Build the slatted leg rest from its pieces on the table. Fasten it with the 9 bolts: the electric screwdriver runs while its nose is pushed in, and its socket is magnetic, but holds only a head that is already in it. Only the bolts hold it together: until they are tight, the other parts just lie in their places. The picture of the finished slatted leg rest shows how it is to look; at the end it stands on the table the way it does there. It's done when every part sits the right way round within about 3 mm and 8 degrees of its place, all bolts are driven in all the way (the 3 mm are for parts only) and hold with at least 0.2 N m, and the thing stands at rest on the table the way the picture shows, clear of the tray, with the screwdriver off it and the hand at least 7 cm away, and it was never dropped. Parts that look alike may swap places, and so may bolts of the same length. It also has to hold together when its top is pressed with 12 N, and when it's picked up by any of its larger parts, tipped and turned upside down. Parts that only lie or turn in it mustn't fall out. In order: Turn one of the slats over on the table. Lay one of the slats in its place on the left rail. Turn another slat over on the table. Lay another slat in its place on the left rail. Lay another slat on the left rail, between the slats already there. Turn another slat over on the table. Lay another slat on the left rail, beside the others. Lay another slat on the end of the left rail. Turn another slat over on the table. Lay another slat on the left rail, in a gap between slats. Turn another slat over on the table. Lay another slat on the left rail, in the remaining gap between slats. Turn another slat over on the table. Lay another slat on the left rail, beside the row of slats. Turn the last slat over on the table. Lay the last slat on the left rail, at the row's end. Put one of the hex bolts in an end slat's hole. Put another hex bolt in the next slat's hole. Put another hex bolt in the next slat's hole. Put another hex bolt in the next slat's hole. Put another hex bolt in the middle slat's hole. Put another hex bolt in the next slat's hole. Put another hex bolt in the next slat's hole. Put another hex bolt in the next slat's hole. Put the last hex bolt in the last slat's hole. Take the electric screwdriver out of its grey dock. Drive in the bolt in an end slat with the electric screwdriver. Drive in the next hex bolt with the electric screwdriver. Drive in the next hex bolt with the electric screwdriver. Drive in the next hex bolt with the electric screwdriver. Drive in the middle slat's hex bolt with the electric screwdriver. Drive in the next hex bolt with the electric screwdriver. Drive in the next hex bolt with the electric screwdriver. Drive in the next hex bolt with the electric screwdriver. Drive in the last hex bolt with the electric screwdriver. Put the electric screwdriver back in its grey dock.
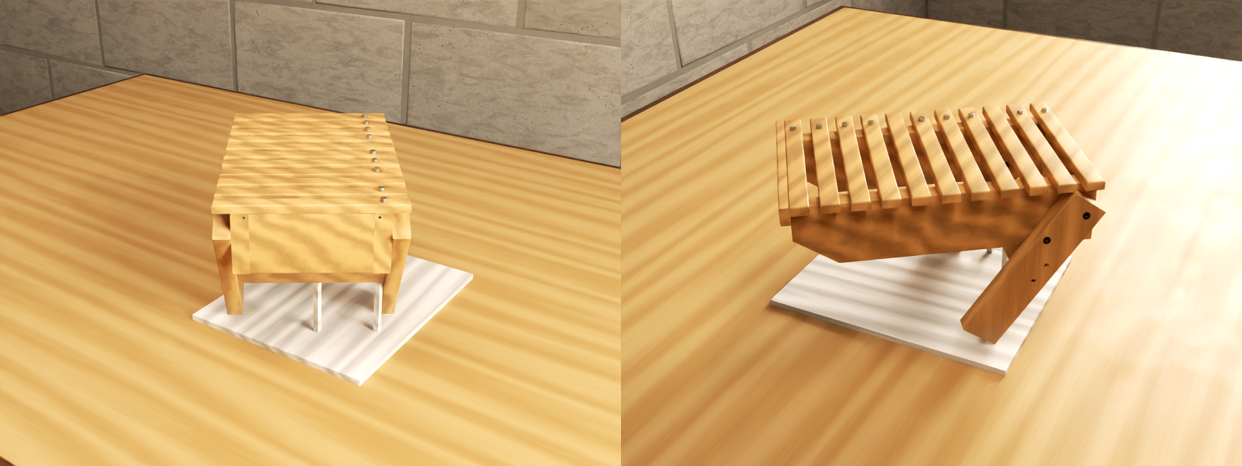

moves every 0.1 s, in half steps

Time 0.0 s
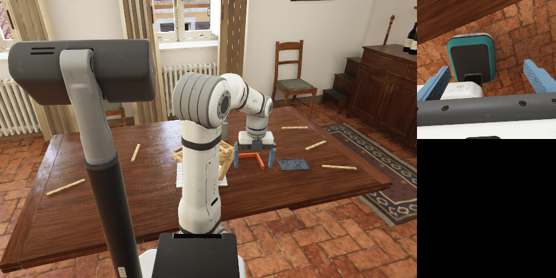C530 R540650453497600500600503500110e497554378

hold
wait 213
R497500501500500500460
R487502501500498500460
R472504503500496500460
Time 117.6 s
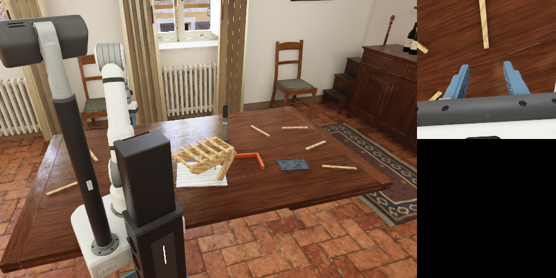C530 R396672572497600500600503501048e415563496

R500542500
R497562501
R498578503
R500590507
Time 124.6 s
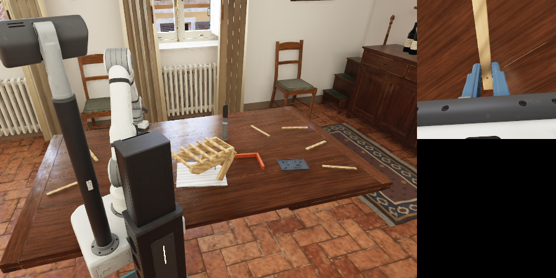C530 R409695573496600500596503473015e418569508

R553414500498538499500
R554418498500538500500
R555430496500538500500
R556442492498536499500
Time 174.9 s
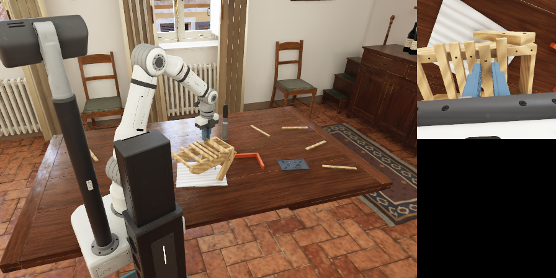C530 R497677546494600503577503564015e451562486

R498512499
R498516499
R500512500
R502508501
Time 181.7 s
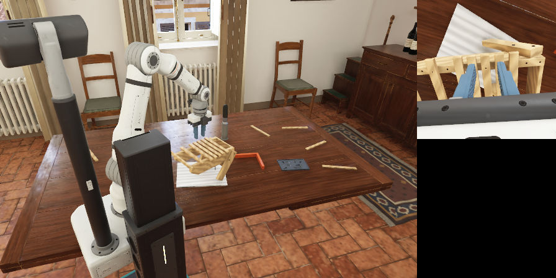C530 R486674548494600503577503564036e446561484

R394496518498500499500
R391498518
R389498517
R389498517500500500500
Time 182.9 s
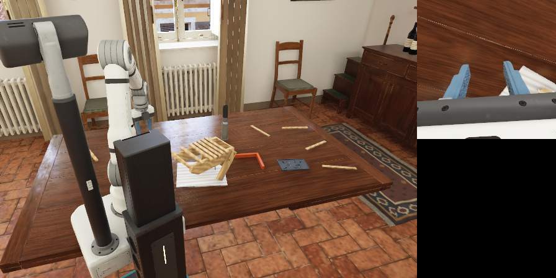C530 R416673559497600501577502564050e424558483

R393494519
R390498520499500502500
R387500520
R388500519498500499500
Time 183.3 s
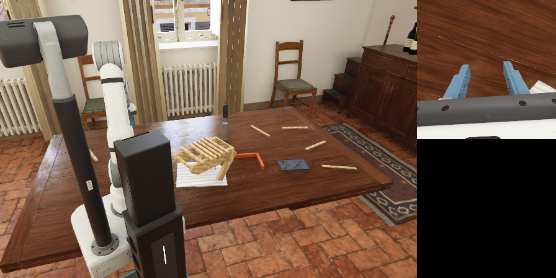C530 R393673563497600500577502564050e417560488

R389498514
R388496516
R389496517
R393500519499500502500
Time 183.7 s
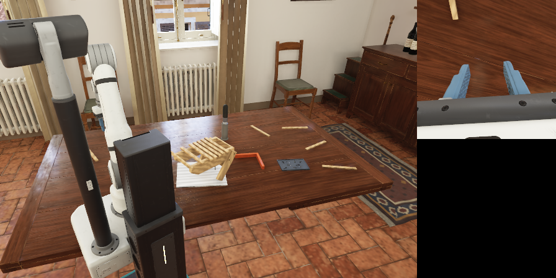C530 R370672566498600499577502563050e407563494

R396502519
R397500520
R407496517500500500500
R424496512
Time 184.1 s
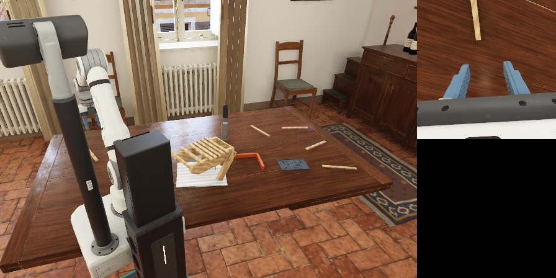C530 R349672570498600499577502563050e397569500

R446498509
R468500505499500502500
R482500502
hold
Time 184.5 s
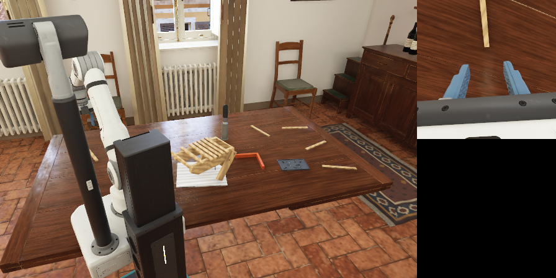C530 R342672571498600498577503563050e392572502

hold
hold
R500500500
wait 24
R500500500500500500478
R498506503
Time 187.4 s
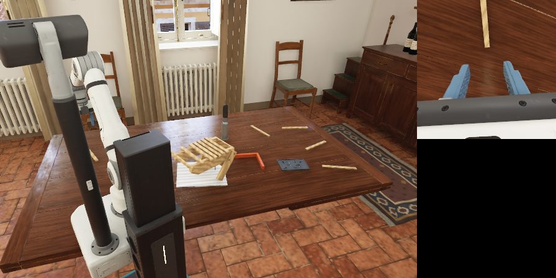C530 R342672571498600498577503563050e392572502

R493516510
R485536519
R473558530
R464576539
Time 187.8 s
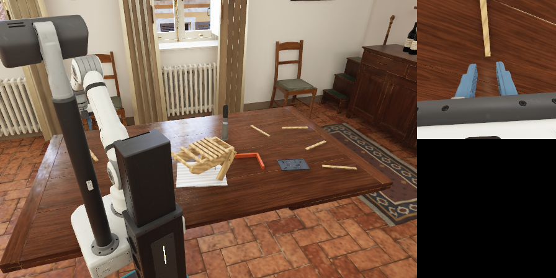C530 R338681576498600498577503563028e388577507

R464588546
R465590549
R464586550
R463582547
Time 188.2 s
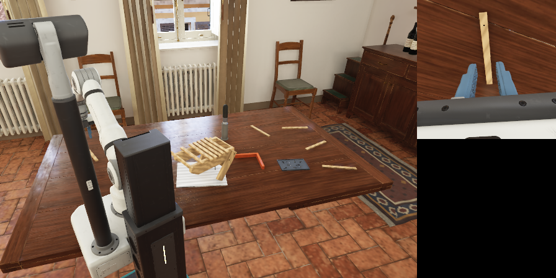C530 R330700586498600497577503563028e379592519

R465578541
R473570530
R484560516
R496544507
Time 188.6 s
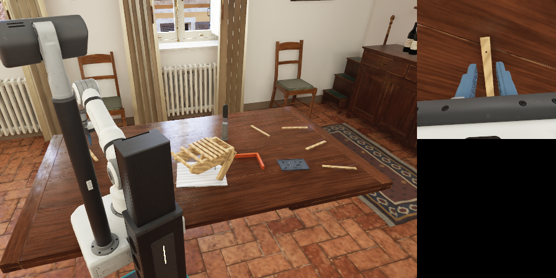C530 R325714591498600498577503563028e373605527

R501530503
R502516501
hold
hold
hold
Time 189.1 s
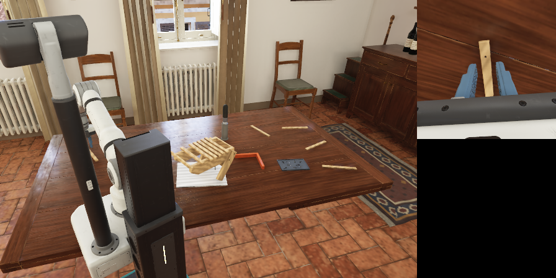C530 R326717591498600498577503563028e373608528

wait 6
R500500500
hold
hold
hold
hold
R500500500
R500508500
R500516500
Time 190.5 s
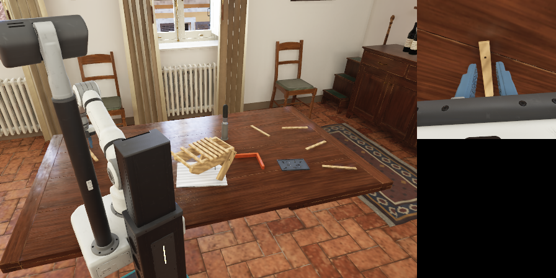C530 R326718591498600498577503563028e373608528

R500518500
R500512500
R501508498
hold
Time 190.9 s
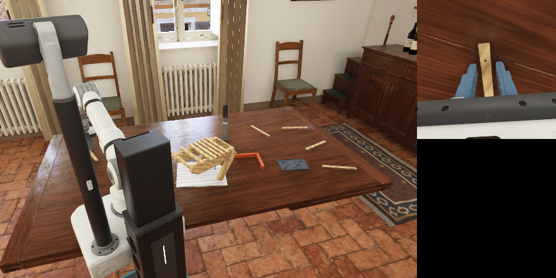C530 R326721591498600498577503563028e372610529

R500502500
R497502501
R498502499500500500483
hold
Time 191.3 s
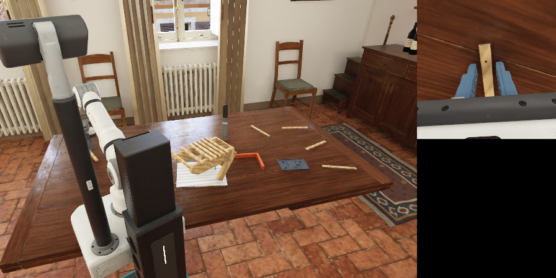C530 R325721591498600498577503563028e372610529

hold
hold
hold
hold
R500498500500500500495
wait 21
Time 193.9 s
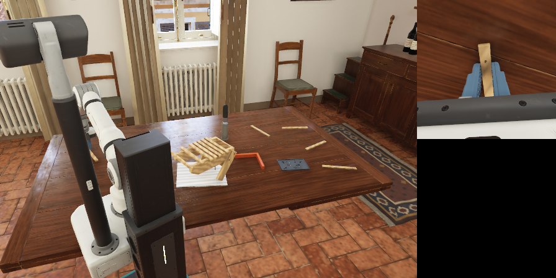C530 R325721591498600498577503563015e372610529

R500490500
R502478501
R517458504
R538440509
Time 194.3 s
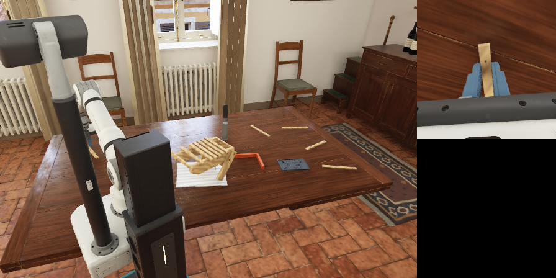C530 R327715592498600498577503563015e373607528

R560430511
R576432515
R582436522
R585436524500500500500
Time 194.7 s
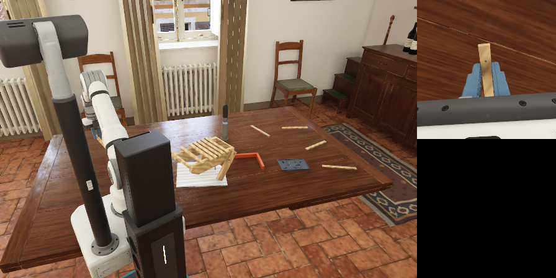C530 R343701596497600498577503563015e383596526

R582436524
R581434526
R583438527
R588444523503500499500
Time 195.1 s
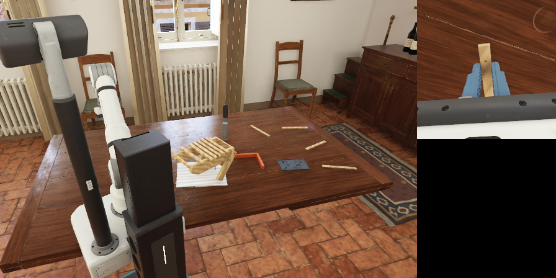C530 R361688602497600498577503564015e394588525

R591448518
R591446516
R594448515500500500500
R599452511
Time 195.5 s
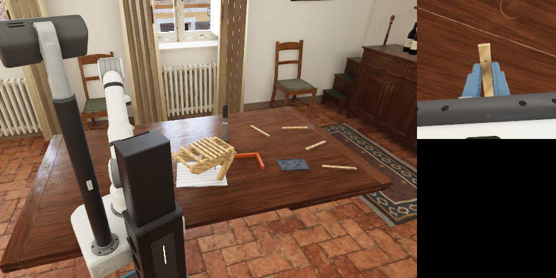C530 R381677605496600500577503564015e405582522

R603458505
R607464500500500500500
R609470496
R607476495
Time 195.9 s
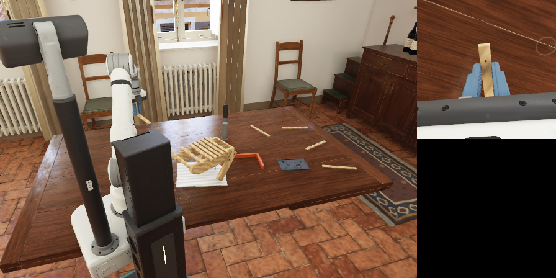C530 R404669605496600500577503564015e416577518

R606482490
R608486486
R609490482502500501500
R607496481
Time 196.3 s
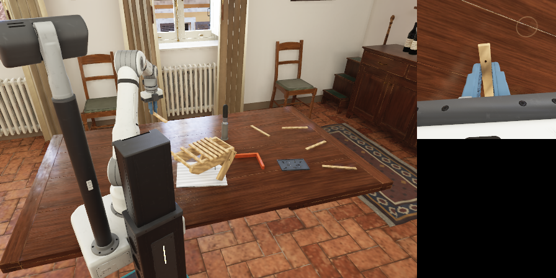C530 R426667602495600501577503564015e425573515

R603502480
R600504481
R602502477501500498500
R603500473
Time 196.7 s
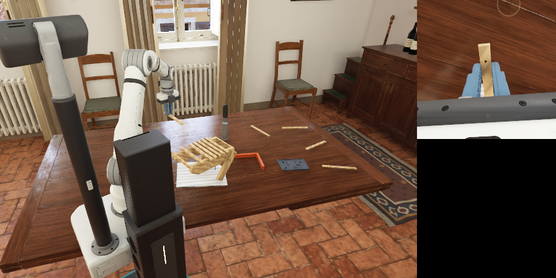C530 R448668598495600501577503564015e434572512

R601498469
R597498464500502500500
R594498457
R594500450502500501500
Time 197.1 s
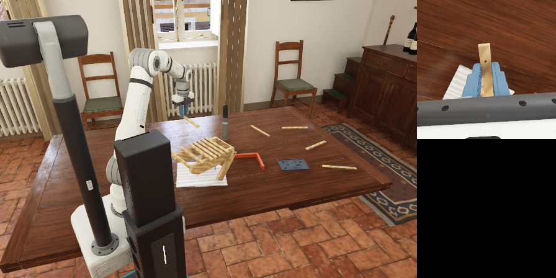C530 R469667589495600502577503563015e442570508

R595502446
R594502443
R592504439
R588504434500500500500
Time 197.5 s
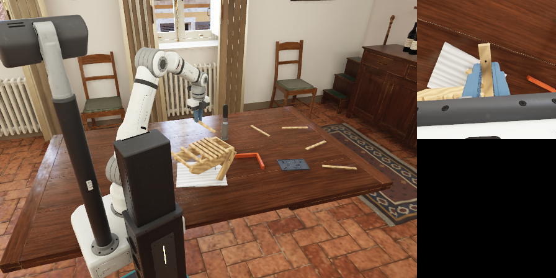C530 R489668577494600503577503564015e450569502

R585504432
R581504430
R579504433500500500500
R576504438
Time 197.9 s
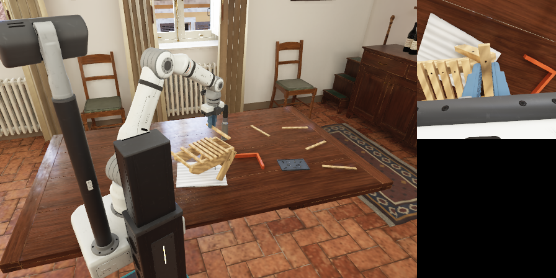C530 R506669563493600503577503564015e456568496

R555520458
R527538477
R507540493
R499526497
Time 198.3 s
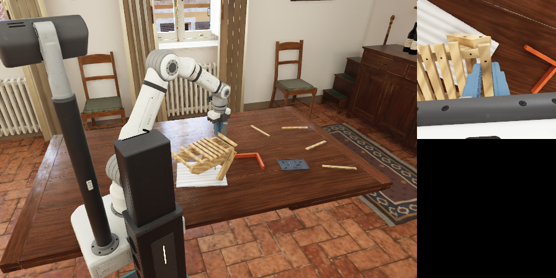C530 R512676558494600503577503564015e461569495

R498512499
hold
R500500500
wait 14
R498510499
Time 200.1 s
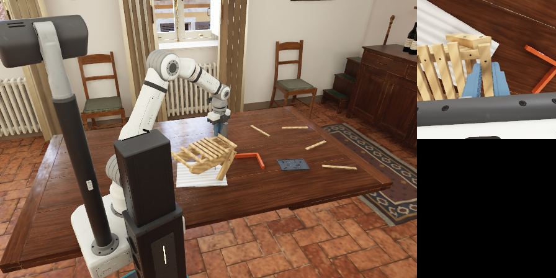C530 R512677558494600503577503564015e461570496

R497518501
R499518502
R499510502
R500506500
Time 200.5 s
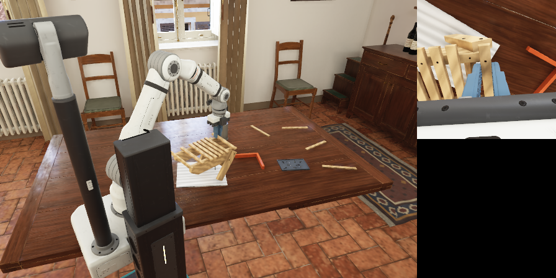C530 R511680558494600503577503564015e462571497

R500504500
R500504500502500501500
hold
hold
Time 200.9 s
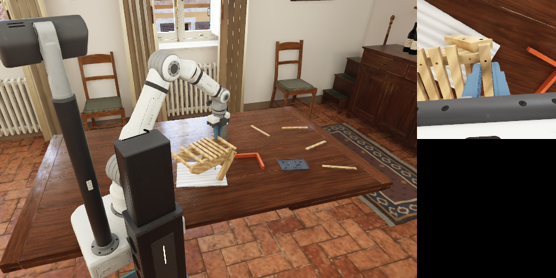C530 R511681558493600503577503564015e462571497

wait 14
R500502500
R501504498
R501506498
R503506499
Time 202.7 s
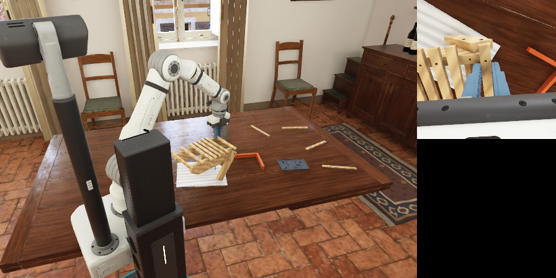C530 R511681558493600503577503564015e462571497

hold
hold
R501500498
R501500498500500500514
R501500498500500500505
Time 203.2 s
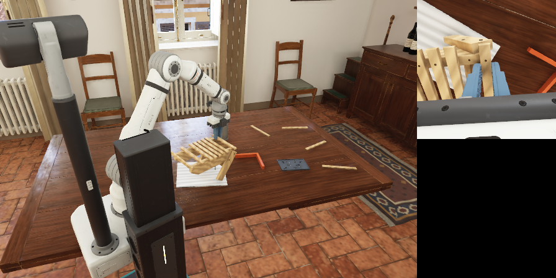C530 R511682558493600503577503563016e462571497

hold
hold
hold
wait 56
R500492500
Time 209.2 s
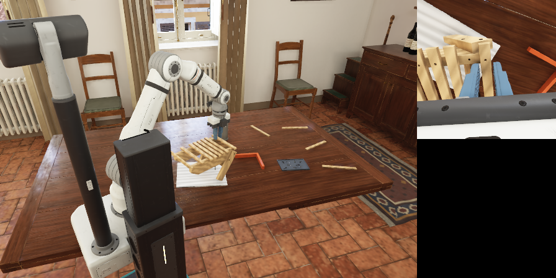C530 R511682558493600503577503563020e463571497

R498482499500500500530
R487470498501506498500
R469462499498516499500
R448464501498524499500
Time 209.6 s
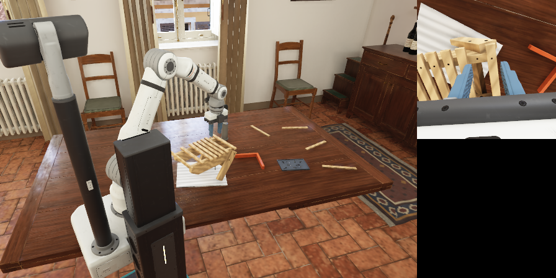C530 R507675558494600504582503557046e459568495

R436474502498530499500
R431480506498534499500
R431480506497536501500
R431482506497536501500
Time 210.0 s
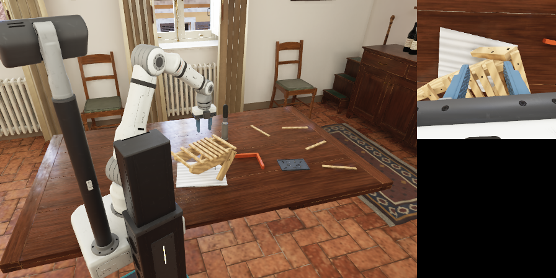C530 R492671559496600503594503535050e450564491

R429482505499536502500
R427480504500536500500
R426480503498536499500
R426480503497536501500
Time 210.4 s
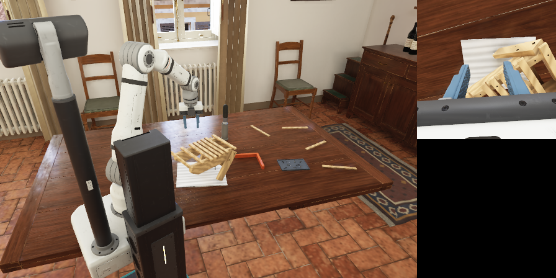C530 R477667560498600504600502509050e441560486

R426480506499536502500
R429482505499536502500
R428484502499536502500
R430484501497536501500
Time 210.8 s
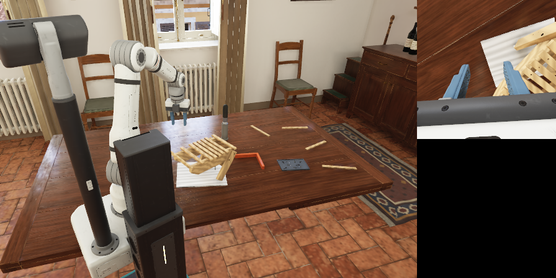C530 R462663561498600503598502482050e435558482

R428482500497536501500
R428480502499534502500
R430480503499534502500
R433482503498534503500
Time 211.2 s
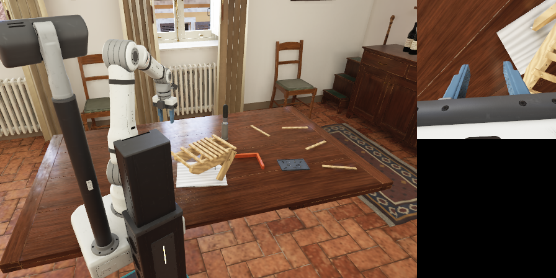C530 R447659561499600502591502458050e430557479

R435484504498532503500
R443488505499528502500
R453490505499522502500
R468492505499516502500
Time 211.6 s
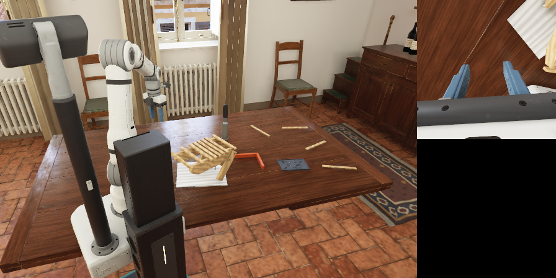C530 R436656562498600501581502441050e427557478

R479494503500510500500
R488498499502506501500
hold
hold
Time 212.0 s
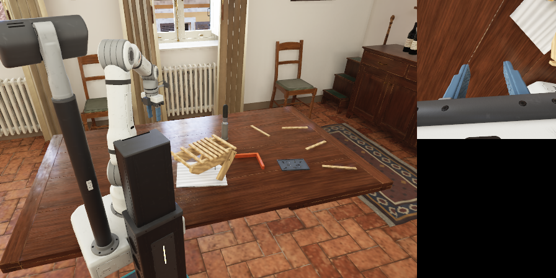C530 R434656562498600502579503438050e427556477

hold
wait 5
B499500500
B494500500
B485500500
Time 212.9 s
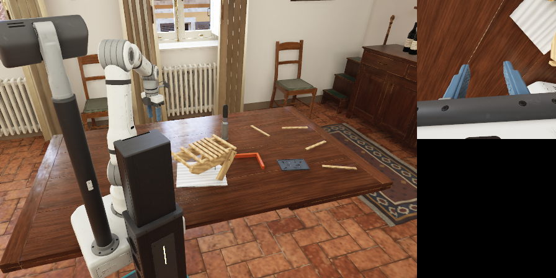C530 R434656562498600502579503438050e427556476

B476500500
B467500501
B460500501
B454500501
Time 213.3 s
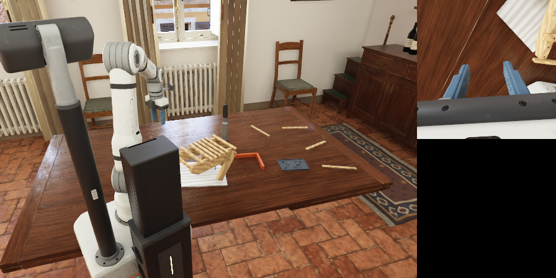C530 R442656551498600502579503438050e435556466

R498498499 B449500502
B445500502
B444500502
R500500500 B445500503
